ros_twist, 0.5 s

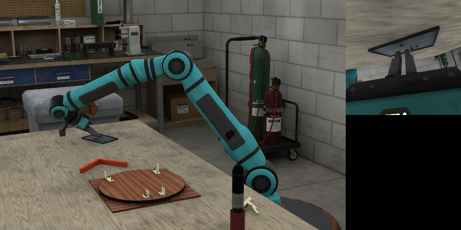R 637 -483 32, -72 -18 -67, 24 -97 0, 10. Camera 1221 1724 644, -39 -89 -23, -91 41 -2

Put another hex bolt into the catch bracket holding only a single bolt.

twist: {linear: {x: 0.004, y: -0.001, z: -0.021}, angular: {x: -0.07, y: 0.24, z: 0.00}}
gripper: {position: 0.010}
